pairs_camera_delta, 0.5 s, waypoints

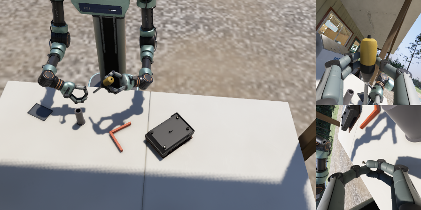R -394 -40 1629, 79 41 46, -59 72 35, 0, tips 0 -4 129, 12 4 130, -12 2 130. L -246 -111 1441, -74 7 -67, -24 -96 16, 30, tips 0 23 144, 12 -24 146, -12 -24 146. Base. Camera 2164, 7 -58 -81

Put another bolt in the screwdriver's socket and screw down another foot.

R: position x=+0 y=+0 z=+0 rotation rx=+2.2 ry=-1.2 rz=-3.3 thumb thumb_x=+0 thumb_y=+5 thumb_z=-3 index index_x=+0 index_y=-4 index_z=-2 middle middle_x=+0 middle_y=-3 middle_z=-2 | L: position x=-16 y=+5 z=+6 rotation rx=-1.8 ry=+3.6 rz=+2.1 grip=-15 thumb thumb_x=+0 thumb_y=-23 thumb_z=-10 index index_x=+0 index_y=+19 index_z=-7 middle middle_x=+0 middle_y=+20 middle_z=-7 | base forward=+0 left=+0 turn_left=+0.0
